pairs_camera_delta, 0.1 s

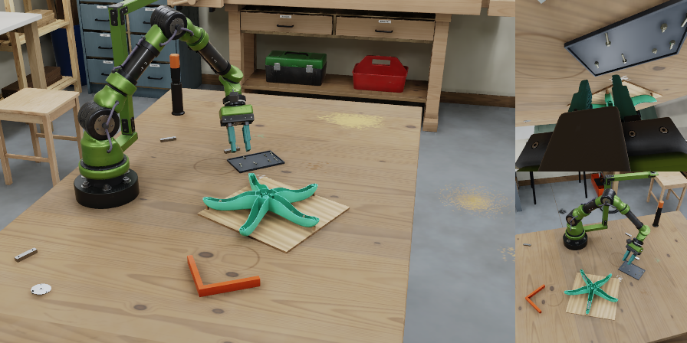R -50 -71 1873, 14 98 -15, 97 -10 21, 32. Camera 809, -1 -90 -44

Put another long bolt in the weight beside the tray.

position x=+0 y=+2 z=-9 rotation rx=-6.8 ry=+2.1 rz=-0.8
